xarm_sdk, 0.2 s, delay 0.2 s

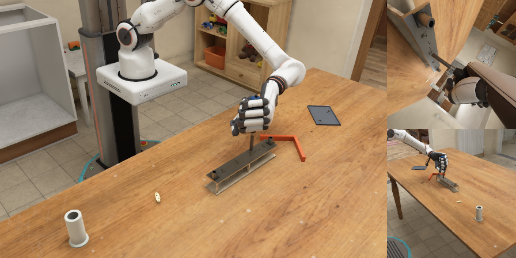R 660 -102 168, -53 -83 -19, 85 -50 -18, 0, tips 49 92 145, 29 59 90, 8 56 91, -14 51 84, -31 49 80. Base. Camera 1228 -779 717, -60 58 -55, 69 73 1
arm.set_servo_cartesian([660.0, -101.8, 167.9, -136.4, 75.1, 102.0])
arm.set_gripper_position(0)
arm.move_thumb(49.3, 91.8, 145.3)
arm.move_index(29.1, 59.5, 89.9)
arm.move_middle(7.8, 55.8, 91.3)
arm.move_ring(-13.7, 51.1, 84.3)
arm.move_little(-31.3, 49.0, 79.8)
base.move(0.0, 0.0, 0.0)

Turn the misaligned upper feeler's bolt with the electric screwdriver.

arm.set_servo_cartesian([654.0, -97.7, 170.5, -137.1, 75.4, 95.9])
arm.move_thumb(48.6, 92.6, 145.1)
arm.move_index(28.7, 60.5, 86.5)
arm.move_middle(6.9, 65.9, 86.5)
arm.move_ring(-15.3, 61.2, 80.0)
arm.move_little(-31.3, 55.3, 71.2)
base.move(0.0, 0.1, 0.0)
